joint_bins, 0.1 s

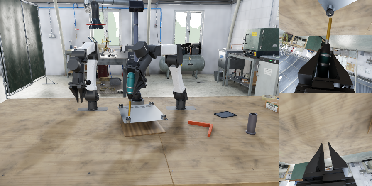R joints -5 -16 115 60 90 0, 305 -323 139, 37 -3 -93, 9 100 0, 18. L joints 39 24 64 39 91 5, 477 -42 230, 62 -49 -61, 58 81 -6, 33. Camera 1451 -45 502, -96 4 -27, 4 100 0

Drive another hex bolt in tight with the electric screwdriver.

128 128 128 128 128 128 61 126 128 131 127 128 133 77
